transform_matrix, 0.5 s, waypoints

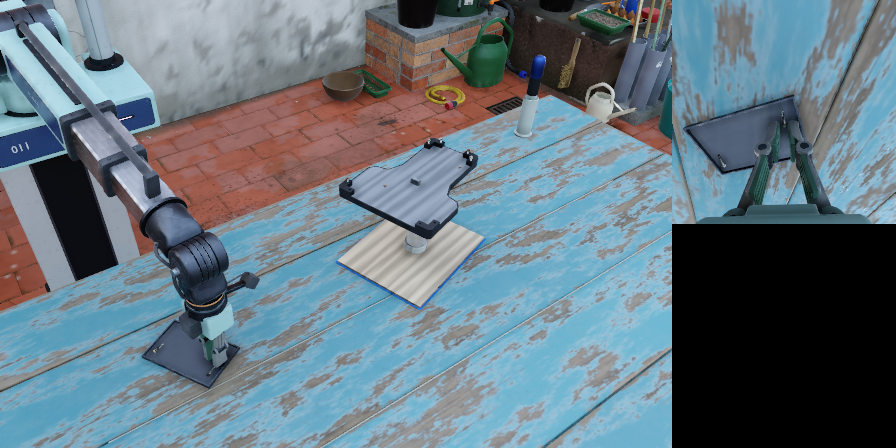R 681 90 18, 1 -2 -100, 96 27 0, 11. Base. Camera 1346 -88 878, -64 42 -65, 55 84 0
matrix: -0.274 0.962 0.006 0.681 0.961 0.274 -0.024 0.090 -0.025 -0.001 -1.000 0.018; gripper: 0.011
base: 0.000 0.000 0.000

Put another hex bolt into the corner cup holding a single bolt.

matrix: -0.416 0.909 0.009 0.681 0.909 0.416 -0.022 0.092 -0.024 -0.001 -1.000 0.016
